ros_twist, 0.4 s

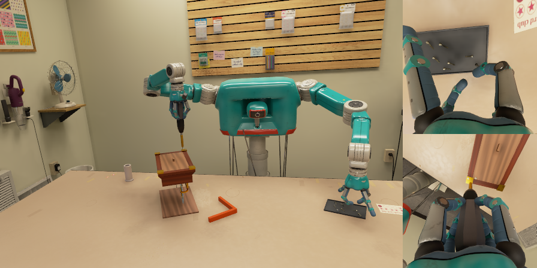R 375 -359 370, 0 0 -100, -18 -98 0, 25, tips 0 -19 122, 20 0 122, 0 19 123, -18 0 122. L 579 366 46, 0 1 -100, -32 95 1, 18, tips 0 16 111, 96 0 108, 0 -16 111, -96 0 109. Base. Camera 1654 -11 643, -95 -19 -27, -17 98 -7

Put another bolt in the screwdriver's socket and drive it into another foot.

right_twist: {linear: {x: 0.005, y: -0.007, z: 0.000}, angular: {x: 0.00, y: 0.00, z: 0.00}}
right_gripper: {position: 0.010}
right_thumb: {thumb_x: 0.000, thumb_y: 0.000, thumb_z: 0.002}
right_index: {index_x: 0.000, index_y: 0.000, index_z: 0.000}
right_middle: {middle_x: 0.000, middle_y: 0.000, middle_z: 0.002}
right_ring: {ring_x: 0.000, ring_y: 0.000, ring_z: 0.002}
left_twist: {linear: {x: 0.000, y: 0.000, z: 0.000}, angular: {x: 0.00, y: 0.00, z: 0.00}}
left_gripper: {position: 0.018}
left_thumb: {thumb_x: 0.000, thumb_y: 0.000, thumb_z: 0.000}
left_index: {index_x: 0.000, index_y: 0.000, index_z: 0.000}
left_middle: {middle_x: 0.000, middle_y: 0.000, middle_z: 0.000}
left_ring: {ring_x: 0.000, ring_y: 0.000, ring_z: 0.000}
cmd_vel: {linear: {x: 0.000, y: 0.000}, angular: {z: 0.000}}
